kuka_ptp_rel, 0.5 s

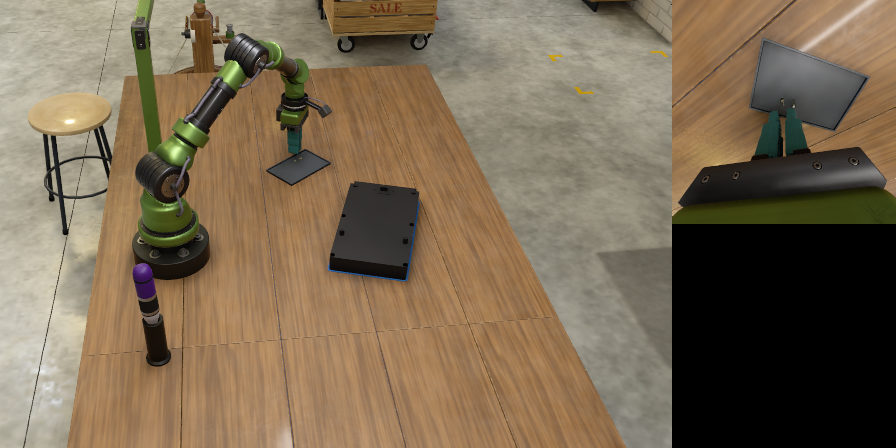R joints -32 44 26 87 -39 63 -110, 316 371 801, 0 0 -100, -39 -92 0, 11. Camera 143 -1389 1902, 13 78 -61, 99 -14 3

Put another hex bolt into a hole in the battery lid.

PTP_REL {A1 2.34, A2 3.45, A3 -0.36, A4 -2.49, A5 -1.03, A6 -0.85, A7 -5.27}
